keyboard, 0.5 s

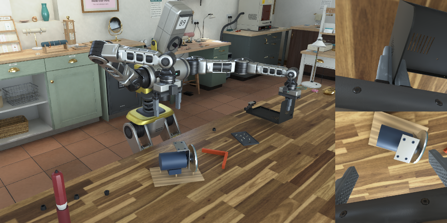R 2 459 1142, 1 100 1, 73 -1 68, 110. L 698 631 1597, 2 100 -1, -60 2 80, 1. Base. Camera 1531, 0 38 93, 100 0 0

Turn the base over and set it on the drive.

L> r11 j1 x1
